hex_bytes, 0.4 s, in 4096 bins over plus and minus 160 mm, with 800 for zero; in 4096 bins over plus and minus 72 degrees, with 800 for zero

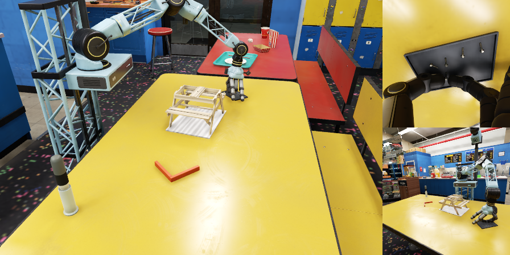R 236 721 1699, -16 98 -7, 22 -3 -98, 4, tips 0 -15 158, 30 122 159, 0 13 161, -30 124 157. Base. Camera 729, 0 49 87, 100 1 0

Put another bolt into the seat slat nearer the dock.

7FD7FE7EE800800800FFF8008467FE8007F080F8007B77F4800800800800800800
